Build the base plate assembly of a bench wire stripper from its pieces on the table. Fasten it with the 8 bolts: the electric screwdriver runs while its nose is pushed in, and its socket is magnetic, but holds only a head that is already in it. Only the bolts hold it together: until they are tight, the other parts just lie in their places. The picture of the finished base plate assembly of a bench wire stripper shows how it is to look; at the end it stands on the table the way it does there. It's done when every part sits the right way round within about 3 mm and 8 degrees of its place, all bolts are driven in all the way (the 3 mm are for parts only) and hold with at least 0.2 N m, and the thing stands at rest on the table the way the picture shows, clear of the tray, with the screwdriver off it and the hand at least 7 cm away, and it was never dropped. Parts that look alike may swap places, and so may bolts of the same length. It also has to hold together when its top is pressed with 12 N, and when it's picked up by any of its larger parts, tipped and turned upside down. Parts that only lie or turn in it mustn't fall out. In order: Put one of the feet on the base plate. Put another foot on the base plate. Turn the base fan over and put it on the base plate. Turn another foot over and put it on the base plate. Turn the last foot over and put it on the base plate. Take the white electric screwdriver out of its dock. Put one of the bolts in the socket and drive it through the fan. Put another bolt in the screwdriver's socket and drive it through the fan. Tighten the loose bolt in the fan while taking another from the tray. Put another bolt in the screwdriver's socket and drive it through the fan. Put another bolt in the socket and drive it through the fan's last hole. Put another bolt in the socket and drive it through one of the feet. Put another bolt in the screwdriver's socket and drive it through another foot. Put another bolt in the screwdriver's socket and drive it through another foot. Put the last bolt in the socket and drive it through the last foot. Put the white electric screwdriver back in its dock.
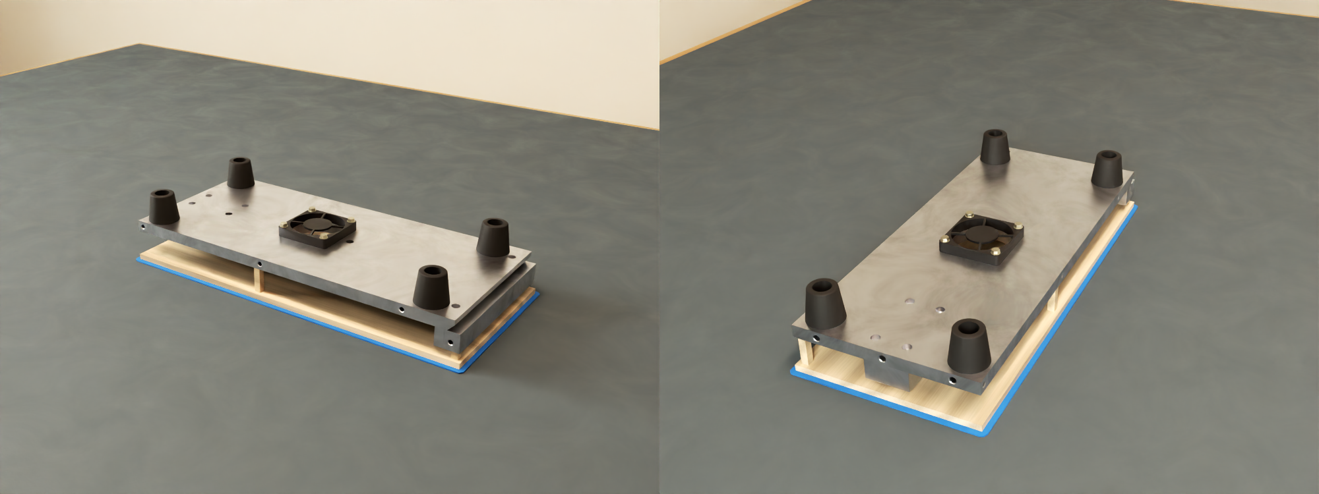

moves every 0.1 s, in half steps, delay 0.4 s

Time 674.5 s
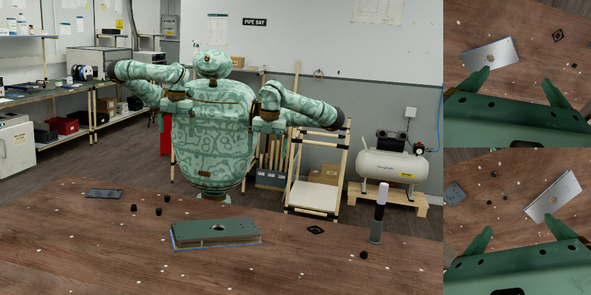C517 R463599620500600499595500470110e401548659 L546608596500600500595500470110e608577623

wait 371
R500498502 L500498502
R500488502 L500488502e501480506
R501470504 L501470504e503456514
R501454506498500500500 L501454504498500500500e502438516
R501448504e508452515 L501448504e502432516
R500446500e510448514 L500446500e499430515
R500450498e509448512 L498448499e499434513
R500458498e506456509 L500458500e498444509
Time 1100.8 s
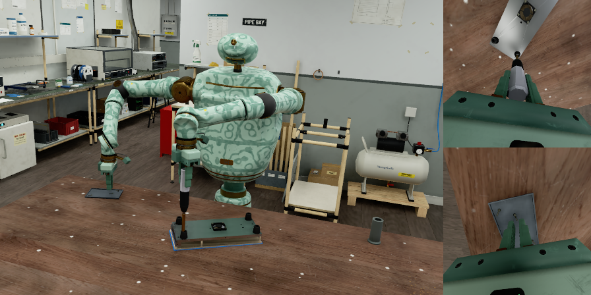C517 R385680673499600500503500400010e387577727 L476629569500600500555500417029e540565603

hold
Le503560497
hold
L505508497
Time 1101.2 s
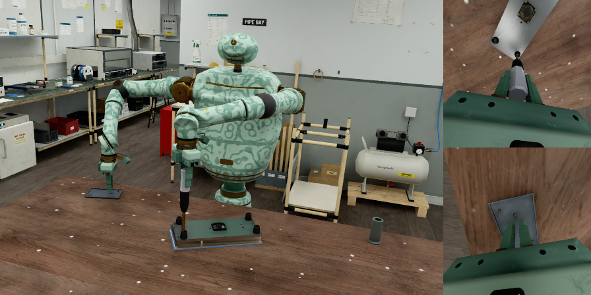C517 R385680673499600500503500400010e387577727 L476629569499600500555501417029e540565603

L504502499
L502492501
L502484500
L500476500
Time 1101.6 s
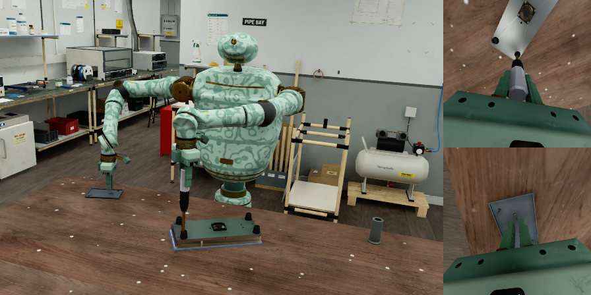C517 R385680673499600500503500400010e387577727 L476629569500600500555500417029e540571603

L499474502
L500480502
L502488500
hold
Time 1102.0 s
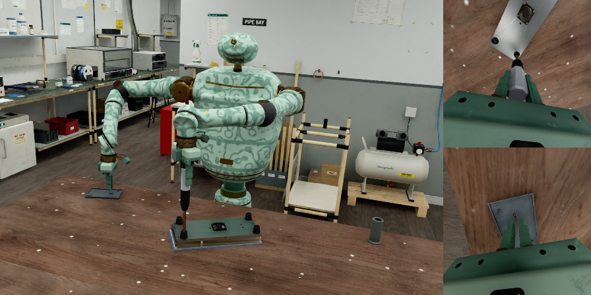C517 R385680672499600500503500400010e387578727 L476627569500600500555500417029e540571603

hold
hold
hold
hold
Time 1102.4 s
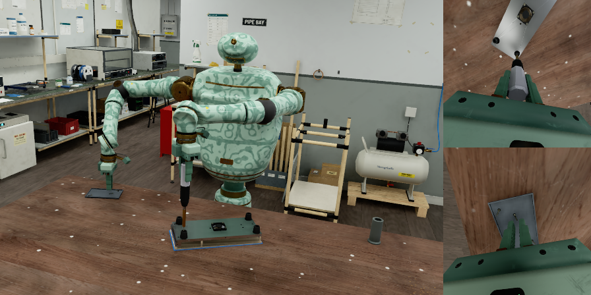C517 R385680673499600500503500400010e387577727 L476624569500600500555500417029e540569603

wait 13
L500498502
L502500501
L502502501
L504506501
L502508501
L500508502
L499508502
L500508502
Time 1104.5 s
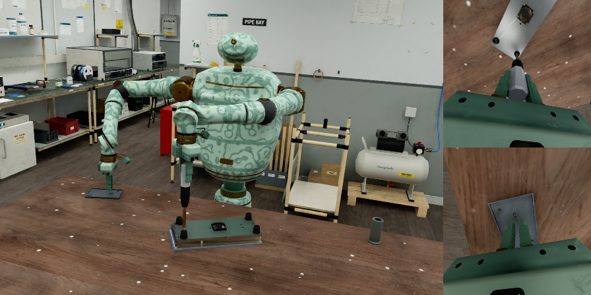C517 R385680673499600500503500400010e387578727 L476625569500600500555500417029e540570603

L500506502
L500504500
L500504500
L500506502
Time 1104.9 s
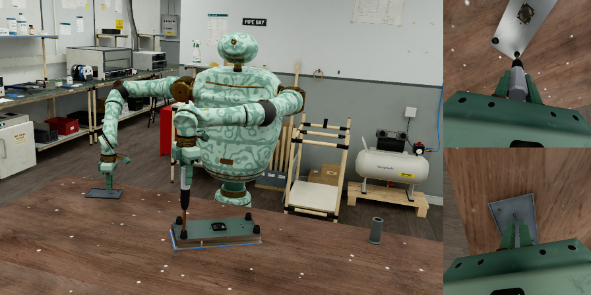C517 R385680673499600500503500400010e387578727 L476627569500600500555500417029e541571603

L500508502
L500506500
L500504500
L500504502
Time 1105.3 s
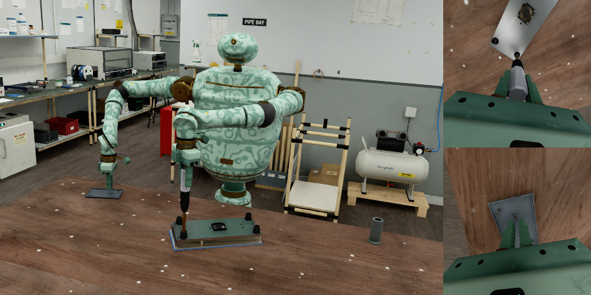C517 R385680673499600500503500400010e387578727 L476629569500600500555500417029e540572603

L500496502
hold
hold
hold
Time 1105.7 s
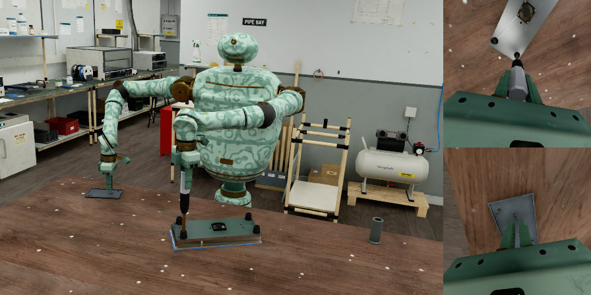C517 R385680673499600500503500400010e387578727 L476630569500600500555500417029e540573603

hold
hold
hold
hold
L502496500
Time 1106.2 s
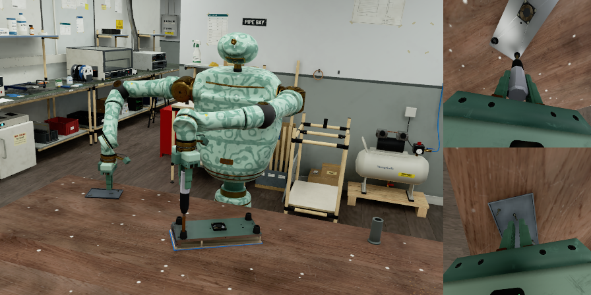C517 R385680673499600500503500400010e387578727 L476630569500600500555500417029e540573603

L502498500
L504500499
L504502499
L504502501
L501502504
L499500504
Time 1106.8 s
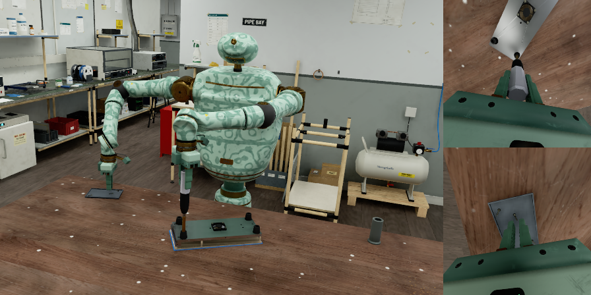C517 R385680673499600500503500400010e387578727 L476630569500600500555500417029e540573603

L497500503
hold
L498498499
hold
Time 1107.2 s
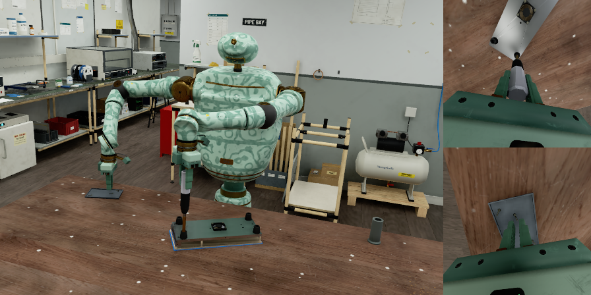C517 R385680673499600500503500400010e387578727 L476630569500600500555500417029e541573602

L501498496
L504500499
L506498501
hold
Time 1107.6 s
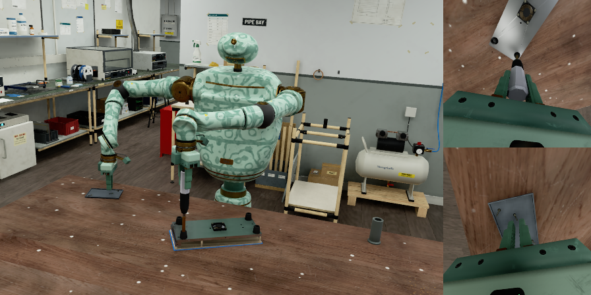C517 R385680673499600500503500400010e387578727 L476630569500600500555500417029e539573603

L500498502
hold
hold
hold
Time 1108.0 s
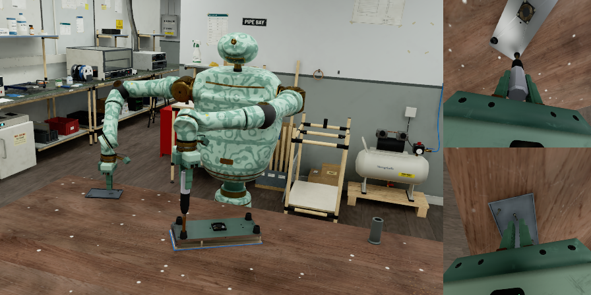C517 R385680673499600500503500400010e387578727 L477630568500600500555500417029e540573603

hold
Le495538505
hold
L502502500
L502506500
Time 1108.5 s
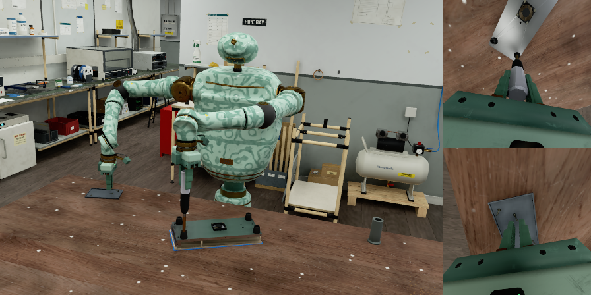C517 R385680673499600500503500400010e387578727 L476630569500600500555500417029e540573603

L500508502
hold
hold
L500506500
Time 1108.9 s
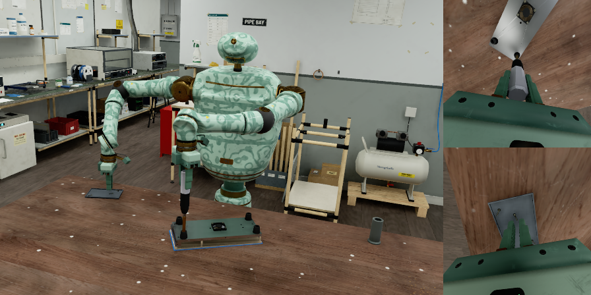C517 R385680673499600500503500400010e387578728 L476630569500600500555500417029e540578604

hold
hold
L504506499
L502508500
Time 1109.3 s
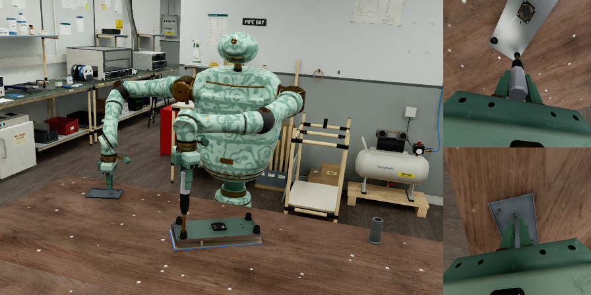C517 R385680673499600500503500400010e387578727 L476631569500600500555500417029e540578604

hold
hold
L501506498
hold
